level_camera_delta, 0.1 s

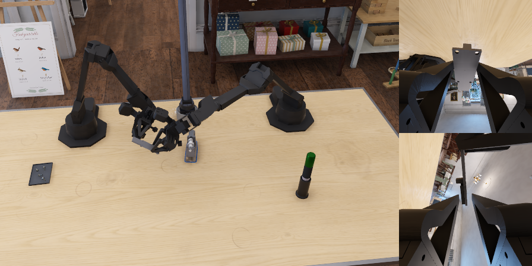R -237 994 1161, -11 -12 -99, 50 -87 5, 19. L -177 1018 1126, -77 64 -2, -4 -9 -100, 33. Camera 1152, 0 64 76, 100 0 0

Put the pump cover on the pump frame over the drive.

R498500517501503499500 L500500500500500500495
